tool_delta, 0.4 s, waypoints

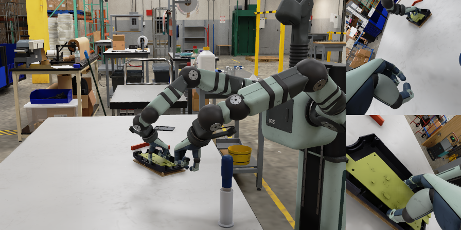R -67 562 1640, -10 99 0, 86 9 51, 49, tips 13 9 104, 20 72 105, 5 68 105, -9 36 47. L 43 414 1123, 0 100 0, 65 0 -76, 1, tips 15 -30 90, 15 -50 91, 6 -36 62, -9 -34 55. Base. Camera 589, 0 22 98, 100 1 0

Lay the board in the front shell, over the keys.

R501501499501500500502t500499500i500501500m500501500r500500500 L500500500500500500499t500501501i500500500m500500500r500500500 B500500500
